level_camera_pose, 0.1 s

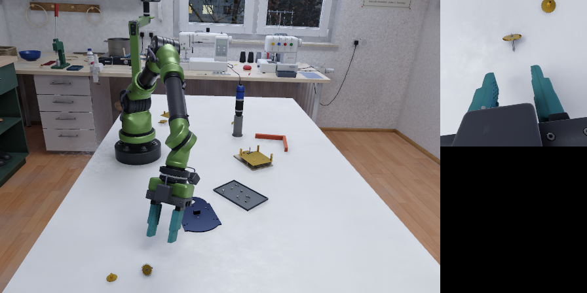R -111 505 635, -16 90 -42, -94 0 35, 43. Camera 571, 2 41 91, 100 -4 0
R472626409484590458406500535043

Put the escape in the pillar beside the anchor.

R469631402482589457408500538043
